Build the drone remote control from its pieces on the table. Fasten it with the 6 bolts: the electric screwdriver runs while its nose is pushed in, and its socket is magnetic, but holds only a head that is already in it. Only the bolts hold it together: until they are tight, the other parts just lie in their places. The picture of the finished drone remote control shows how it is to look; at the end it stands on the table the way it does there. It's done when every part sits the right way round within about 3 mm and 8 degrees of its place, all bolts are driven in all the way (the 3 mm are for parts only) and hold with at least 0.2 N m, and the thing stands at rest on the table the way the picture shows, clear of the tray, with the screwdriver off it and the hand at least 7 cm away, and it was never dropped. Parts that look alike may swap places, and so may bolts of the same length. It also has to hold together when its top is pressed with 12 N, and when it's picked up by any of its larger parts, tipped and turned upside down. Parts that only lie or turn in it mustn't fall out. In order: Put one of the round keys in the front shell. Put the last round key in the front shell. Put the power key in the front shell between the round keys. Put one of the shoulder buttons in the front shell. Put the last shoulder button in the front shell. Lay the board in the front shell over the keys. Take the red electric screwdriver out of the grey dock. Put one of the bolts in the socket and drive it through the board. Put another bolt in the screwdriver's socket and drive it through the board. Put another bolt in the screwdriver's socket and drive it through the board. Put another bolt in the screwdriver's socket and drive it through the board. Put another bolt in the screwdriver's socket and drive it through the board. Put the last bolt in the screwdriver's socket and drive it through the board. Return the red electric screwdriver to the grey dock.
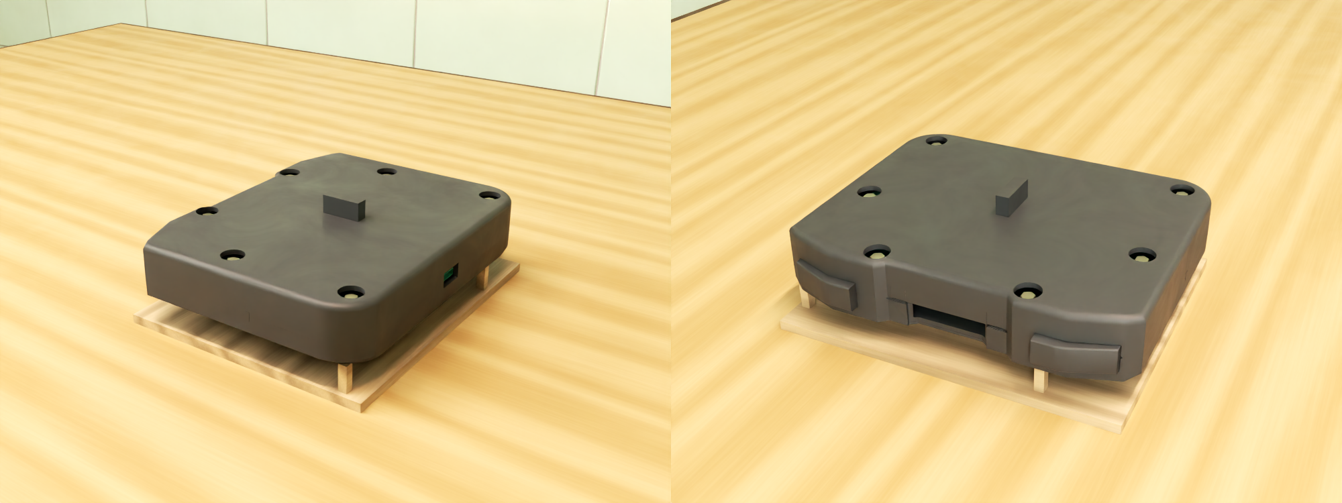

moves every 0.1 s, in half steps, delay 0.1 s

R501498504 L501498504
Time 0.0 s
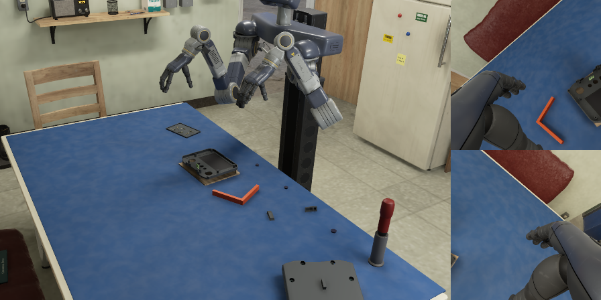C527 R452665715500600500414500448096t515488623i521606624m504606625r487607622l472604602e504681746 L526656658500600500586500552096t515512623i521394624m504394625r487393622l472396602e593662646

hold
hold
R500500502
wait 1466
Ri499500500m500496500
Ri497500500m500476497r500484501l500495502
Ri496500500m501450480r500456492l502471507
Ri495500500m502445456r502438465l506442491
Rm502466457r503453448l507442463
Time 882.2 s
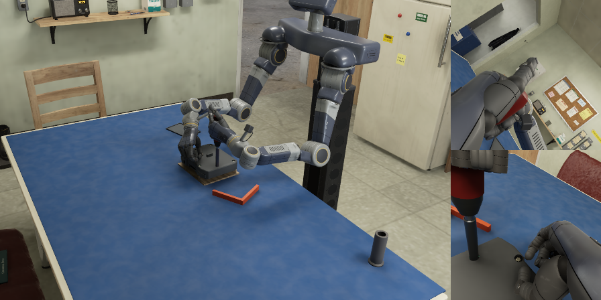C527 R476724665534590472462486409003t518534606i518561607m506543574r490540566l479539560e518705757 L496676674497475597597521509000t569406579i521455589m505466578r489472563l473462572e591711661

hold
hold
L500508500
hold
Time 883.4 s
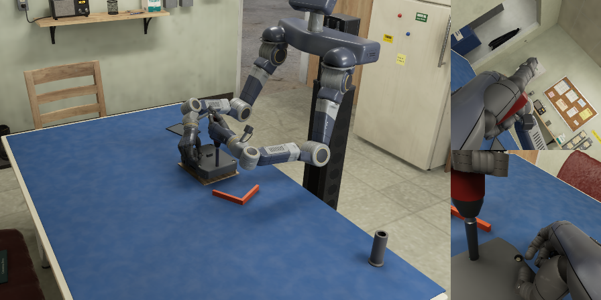C527 R476724665534590472462486409003t518534606i518561607m506543574r490540566l479539560e518705757 L495677674496474597598520509000t569406579i521455589m505466578r489472563l473462572e591711661

hold
L502508500
hold
L500508498
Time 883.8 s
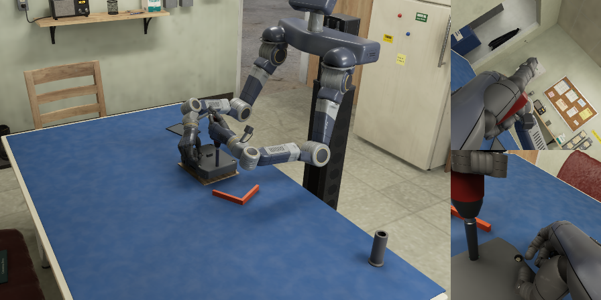C527 R476724665534590472462486409003t518534606i518561607m506543574r490540566l479539560e518705757 L496677674497474597597520509000t569406579i521455589m505466578r489472563l473462572e591711661

hold
hold
hold
hold
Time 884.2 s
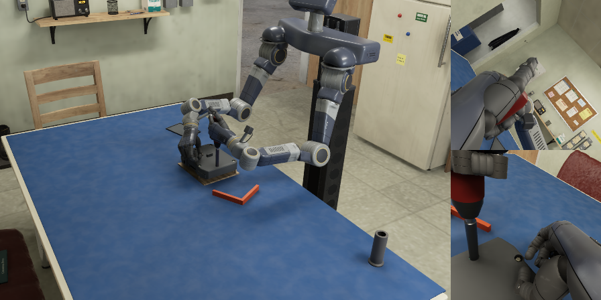C527 R476724665534590472462486409003t518534606i518561607m506543574r490540566l479539560e518705757 L496677674497474597597520509000t569406579i521455589m505466578r489472563l473462572e591711661

hold
Li500503495
hold
hold
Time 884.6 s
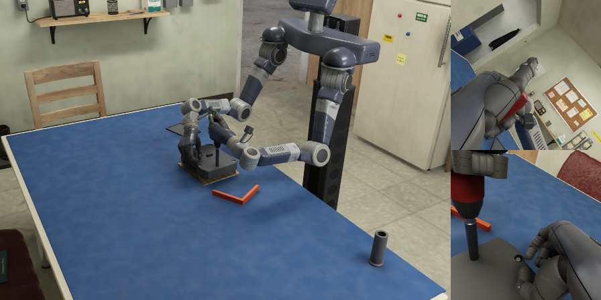C527 R476724665534590472462486409003t518534606i518561607m506543574r490540566l479539560e518705757 L496677674496474597597520509000t569407579i521454589m505466578r489472564l473462572e591711661

hold
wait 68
R502504500
R502514502
R502518502 L500504500
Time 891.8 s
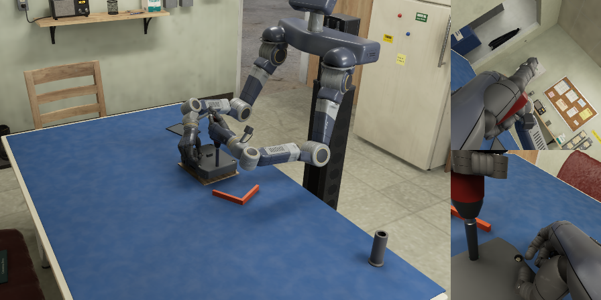C527 R476725665534590472462486409003t518534606i518561607m506543574r490540566l479539560e518705757 L496677674496474597598520509000t569407579i521455589m505466578r489472563l473462572e591711661

R500516500 L502502500
R500512500 L502498500
Rt499499501 L502494500
R502510500 L500490500
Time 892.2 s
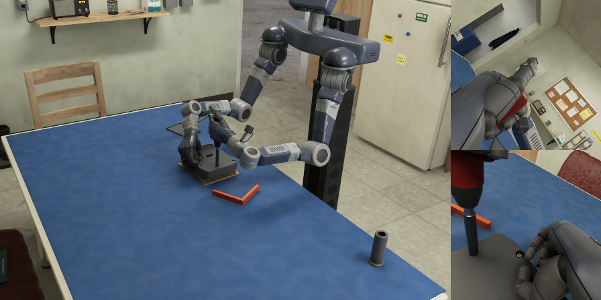C527 R476727665534590471462485409002t519534605i518561607m506543574r490540566l479539560e519706757 L496676674496475597597520509000t569407579i521455589m505466578r489472563l473462572e591711661

Rt498498502 L500486500
R504510501t497498502 L502478500r500498495
Rt496498503 L502476502
R504504501 L502474500
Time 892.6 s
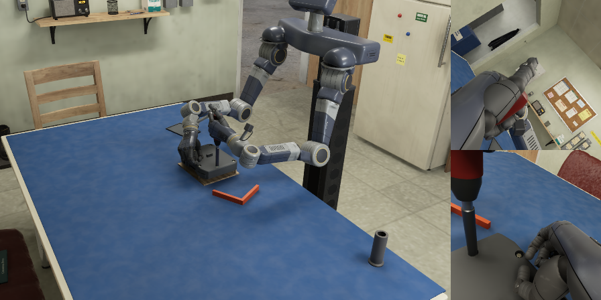C527 R476727665534590472462486409002t519534605i518561607m506543574r490540566l479539560e519706757 L496674673496474596598520509000t569407579i521455589m505466578r489472563l473462572e590711661

R503496504 L503470495498498500500
R503488504t497497503 L514466485498492500500e513500493
R503480504 L529466472498484500500
R501474506 L543468457498476502500
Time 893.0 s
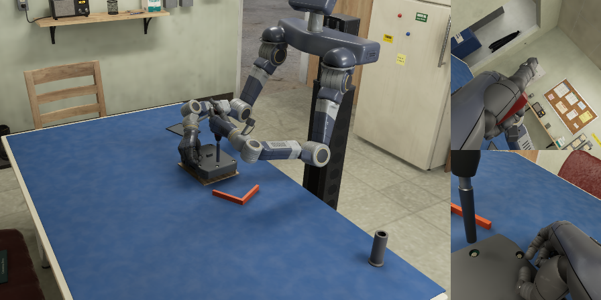C527 R476726665534590472462486409004t516533607i518561607m506543574r490540566l479539560e519706757 L496668671494474596597520512000t569407579i521455589m505466578r489472563l473462572e591710659

R500474508t501501499 L555472447499470504500
R498476509t502501498 L562478442498466502500
R498478509502500500500 L566482439498464502500
R498478509 L569484436499464504500
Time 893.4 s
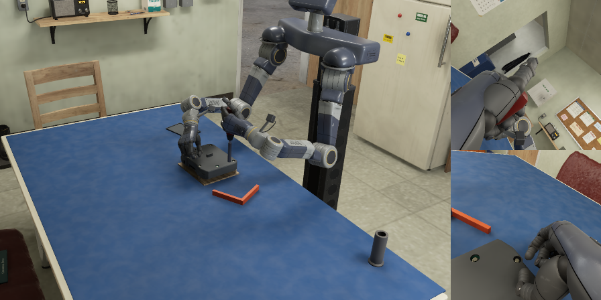C527 R476721666534590472462486409004t516533607i518561607m506543574r490540566l479539560e518705757 L506662660473474593592521532000t569407579i521455589m505466578r489472563l473462572e600714665

R498478509 L569486436499464504500
R498480509 L569486436498464502500
R495480507 L567484437498464502500
R497482507 L566484437498462502500
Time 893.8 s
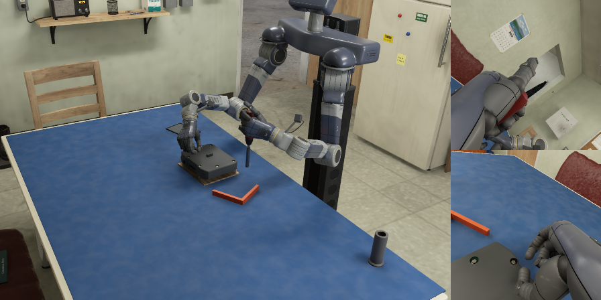C527 R475717668534590473462487409004t517533606i518561607m506543574r490540566l479539560e516704757 L520660644449474582579523557000t569407579i521455589m505466578r489472563l473462572e607717674

R498484509502500500500 L564486439500462502500
R498484509 L564488439501464504500
R499482506 L564490439500464502500
R499482506 L564492437500462502500
